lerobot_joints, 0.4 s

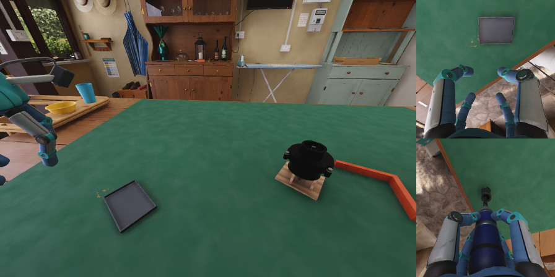R joints 39 120 -68 79 -58 72 -142, 245 -737 266, 0 -2 -100, 34 -94 2, 27, tips 0 -20 122, 21 0 122, 0 20 123, -21 0 122. L joints 63 74 -67 132 -96 83 -18, 338 276 169, 0 0 -100, 0 -100 0, 60, tips 0 36 123, 36 0 123, 0 -37 123, -37 0 123. Torso joints 456. Base. Head 0 32. Camera 166 0 311, 85 0 -52, 0 -100 0
{"right_j1.pos": 39.1, "right_j2.pos": 120.2, "right_j3.pos": -67.6, "right_j4.pos": 78.7, "right_j5.pos": -57.6, "right_j6.pos": 72.2, "right_j7.pos": -141.6, "right_grip.pos": 21, "right_thumb_x.pos": 0.0, "right_thumb_y.pos": -20.3, "right_thumb_z.pos": 122.0, "right_index_x.pos": 20.8, "right_index_y.pos": 0.0, "right_index_z.pos": 121.8, "right_middle_x.pos": 0.0, "right_middle_y.pos": 20.0, "right_middle_z.pos": 122.7, "right_ring_x.pos": -20.8, "right_ring_y.pos": 0.0, "right_ring_z.pos": 121.8, "left_j1.pos": 63.1, "left_j2.pos": 74.2, "left_j3.pos": -66.6, "left_j4.pos": 132.3, "left_j5.pos": -96.3, "left_j6.pos": 83.0, "left_j7.pos": -18.3, "left_grip.pos": 47, "left_thumb_x.pos": 0.0, "left_thumb_y.pos": 36.4, "left_thumb_z.pos": 123.1, "left_index_x.pos": 36.4, "left_index_y.pos": 0.0, "left_index_z.pos": 122.9, "left_middle_x.pos": 0.0, "left_middle_y.pos": -36.5, "left_middle_z.pos": 123.3, "left_ring_x.pos": -36.5, "left_ring_y.pos": 0.0, "left_ring_z.pos": 123.4, "t1.pos": 456.0, "forward.pos": 0.0, "left.pos": 0.0, "turn_left.pos": 0.0, "pan.pos": 0.2, "tilt.pos": 31.6}

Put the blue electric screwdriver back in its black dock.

{"right_j1.pos": 36.8, "right_j2.pos": 117.8, "right_j3.pos": -70.8, "right_j4.pos": 80.7, "right_j5.pos": -57.5, "right_j6.pos": 64.5, "right_j7.pos": -140.7, "right_grip.pos": 10, "right_thumb_x.pos": -1.0, "right_thumb_y.pos": 7.5, "right_thumb_z.pos": 103.2, "right_index_x.pos": -19.1, "right_index_y.pos": 3.0, "right_index_z.pos": 88.2, "right_middle_x.pos": -2.0, "right_middle_y.pos": -23.4, "right_middle_z.pos": 82.2, "right_ring_x.pos": 20.6, "right_ring_y.pos": 3.0, "right_ring_z.pos": 87.3, "left_j1.pos": 63.1, "left_j2.pos": 74.3, "left_j3.pos": -66.6, "left_j4.pos": 132.3, "left_j5.pos": -96.3, "left_j6.pos": 82.9, "left_j7.pos": -18.3, "left_grip.pos": 47, "left_thumb_x.pos": 0.0, "left_thumb_y.pos": 36.5, "left_thumb_z.pos": 123.1, "left_index_x.pos": 37.1, "left_index_y.pos": 0.0, "left_index_z.pos": 122.8, "left_middle_x.pos": 0.0, "left_middle_y.pos": -36.7, "left_middle_z.pos": 123.3, "left_ring_x.pos": -36.6, "left_ring_y.pos": 0.0, "left_ring_z.pos": 123.4, "t1.pos": 456.1, "forward.pos": 0.2, "left.pos": 0.0, "turn_left.pos": 0.0, "pan.pos": 0.1, "tilt.pos": 31.6}
